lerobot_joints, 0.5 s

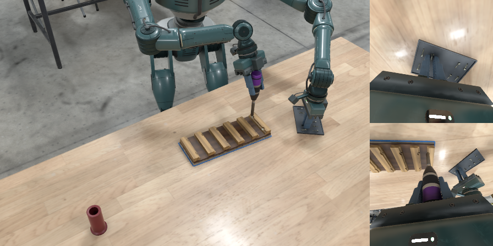R joints 79 2 -82 85 -123 80 -127, 501 120 161, 40 22 -89, -48 88 0, 36. L joints 80 39 -101 63 -89 71 -78, 566 313 15, 1 0 -100, -98 21 -1, 10. Torso joints 355. Base. Camera 1403 -338 949, -70 16 -70, 22 98 1
{"right_j1.pos": 79.1, "right_j2.pos": 1.6, "right_j3.pos": -81.7, "right_j4.pos": 84.9, "right_j5.pos": -123.4, "right_j6.pos": 80.5, "right_j7.pos": -126.6, "right_grip.pos": 33, "left_j1.pos": 79.6, "left_j2.pos": 39.4, "left_j3.pos": -100.7, "left_j4.pos": 62.7, "left_j5.pos": -89.3, "left_j6.pos": 70.9, "left_j7.pos": -78.2, "left_grip.pos": 9, "t1.pos": 354.9, "forward.pos": 0.0, "left.pos": 0.0, "turn_left.pos": 0.0}

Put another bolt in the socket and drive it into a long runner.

{"right_j1.pos": 80.0, "right_j2.pos": -1.2, "right_j3.pos": -80.8, "right_j4.pos": 78.3, "right_j5.pos": -119.5, "right_j6.pos": 81.6, "right_j7.pos": -130.7, "right_grip.pos": 0, "left_j1.pos": 79.5, "left_j2.pos": 39.4, "left_j3.pos": -100.7, "left_j4.pos": 62.7, "left_j5.pos": -89.3, "left_j6.pos": 70.8, "left_j7.pos": -78.2, "left_grip.pos": 9, "t1.pos": 354.9, "forward.pos": 0.1, "left.pos": 0.1, "turn_left.pos": 0.0}
